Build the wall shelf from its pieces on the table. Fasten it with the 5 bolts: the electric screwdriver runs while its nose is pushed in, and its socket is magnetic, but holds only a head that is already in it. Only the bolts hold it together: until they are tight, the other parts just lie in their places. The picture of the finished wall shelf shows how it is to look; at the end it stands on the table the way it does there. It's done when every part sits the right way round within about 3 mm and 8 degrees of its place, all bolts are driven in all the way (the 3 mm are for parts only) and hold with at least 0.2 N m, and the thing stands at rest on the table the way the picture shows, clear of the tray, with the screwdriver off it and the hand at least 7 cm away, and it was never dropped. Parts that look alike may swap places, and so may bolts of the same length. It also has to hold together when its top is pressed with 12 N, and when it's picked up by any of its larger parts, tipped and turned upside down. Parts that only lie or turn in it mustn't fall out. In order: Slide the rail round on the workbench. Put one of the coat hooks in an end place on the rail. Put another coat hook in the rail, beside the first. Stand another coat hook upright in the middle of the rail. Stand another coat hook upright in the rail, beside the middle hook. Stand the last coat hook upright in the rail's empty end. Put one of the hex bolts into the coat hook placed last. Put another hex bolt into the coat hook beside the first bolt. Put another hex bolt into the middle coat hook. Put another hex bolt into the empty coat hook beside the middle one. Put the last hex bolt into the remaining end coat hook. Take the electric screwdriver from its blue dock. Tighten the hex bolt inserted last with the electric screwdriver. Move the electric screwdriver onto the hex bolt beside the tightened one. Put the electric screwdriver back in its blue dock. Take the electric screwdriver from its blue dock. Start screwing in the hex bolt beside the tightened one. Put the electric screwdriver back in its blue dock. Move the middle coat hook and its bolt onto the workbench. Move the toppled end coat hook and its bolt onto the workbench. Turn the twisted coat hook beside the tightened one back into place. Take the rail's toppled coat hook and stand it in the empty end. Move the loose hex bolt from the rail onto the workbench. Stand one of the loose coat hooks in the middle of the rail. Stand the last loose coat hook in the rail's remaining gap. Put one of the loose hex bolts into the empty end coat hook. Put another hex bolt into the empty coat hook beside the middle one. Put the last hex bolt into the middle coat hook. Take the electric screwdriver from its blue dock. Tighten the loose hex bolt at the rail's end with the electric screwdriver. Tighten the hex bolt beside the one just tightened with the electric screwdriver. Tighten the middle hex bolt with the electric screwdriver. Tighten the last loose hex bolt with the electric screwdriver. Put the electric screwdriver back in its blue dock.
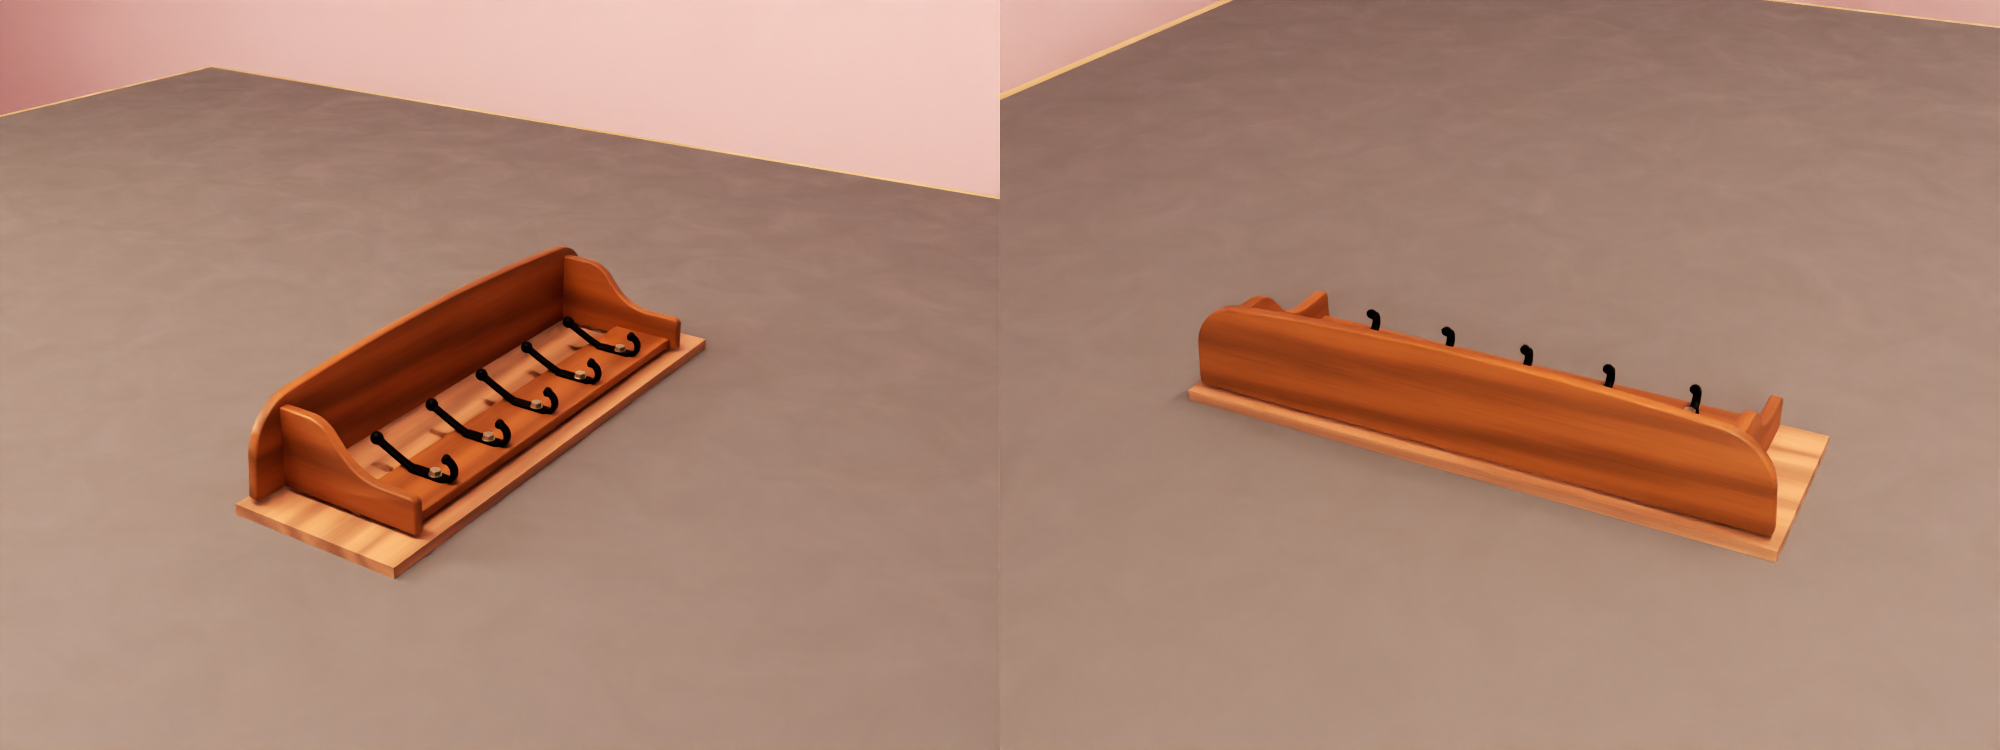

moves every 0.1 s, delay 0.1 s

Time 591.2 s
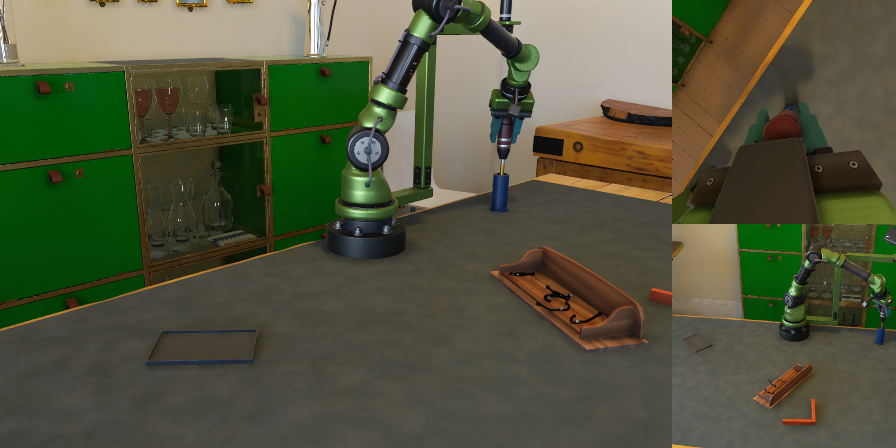C517 R599571648497589545600503500039e546490576

R500517499
R500513500
R500510500
R500507499
R500504500
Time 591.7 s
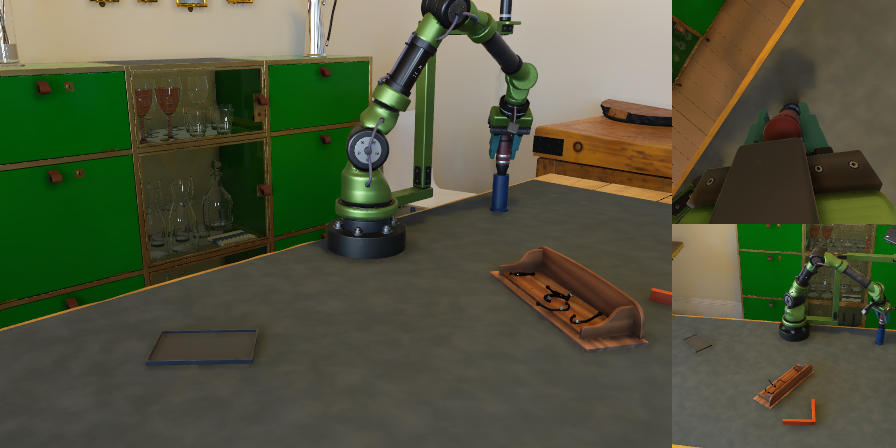C517 R599580648497589545600503500039e550492576

R500502500
hold
hold
hold
hold
Re504502495
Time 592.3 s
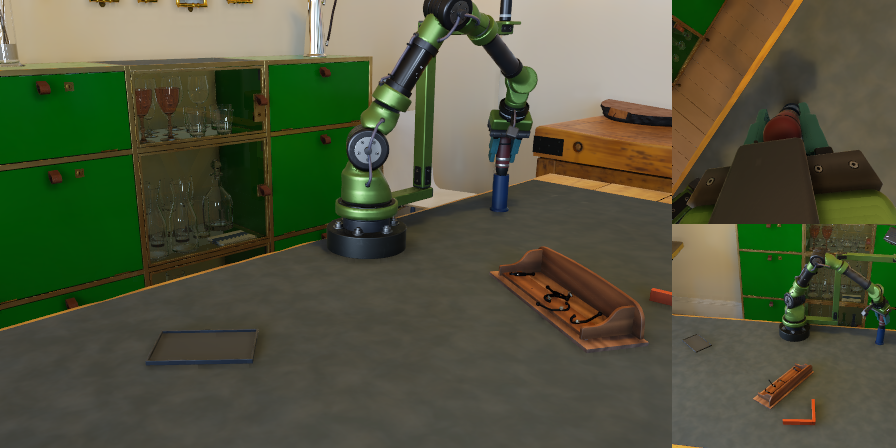C517 R599581648497589545600504500039e551493576

hold
hold
R500500500500500500523
hold
hold
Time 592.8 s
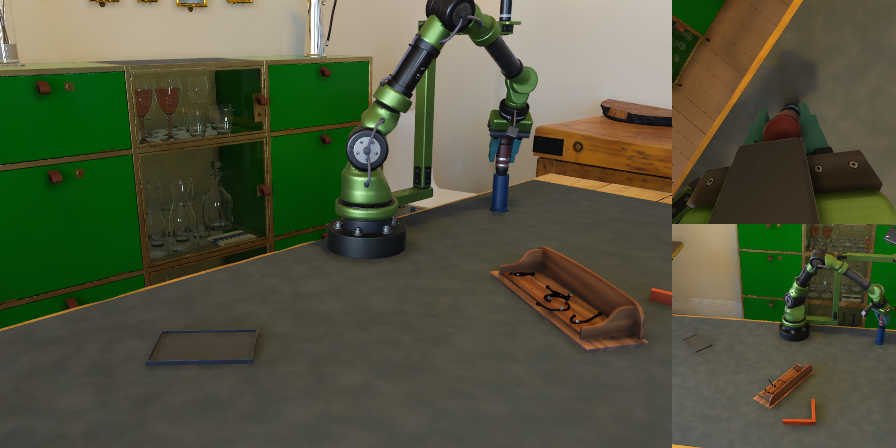C517 R599582648496589545600504500039e552493574

hold
hold
hold
R500500499
R500497499
R500494498
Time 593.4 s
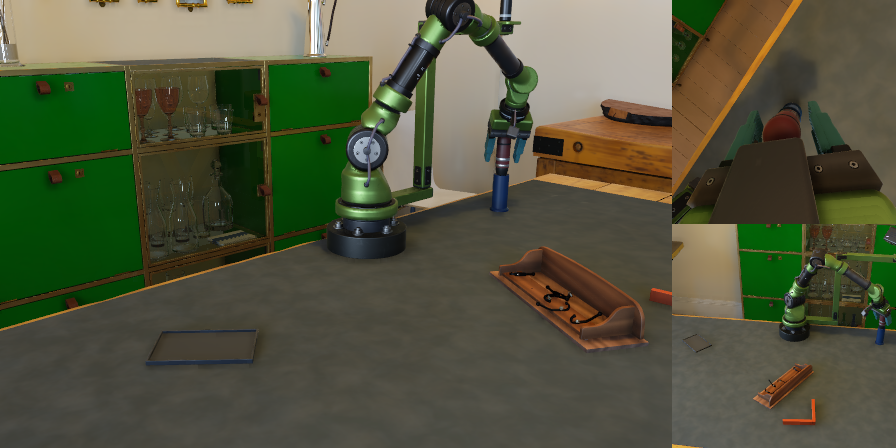C517 R599581648496589545600504500062e552493574

R500489497
R500484495
R501479493
R501475493
R501474493
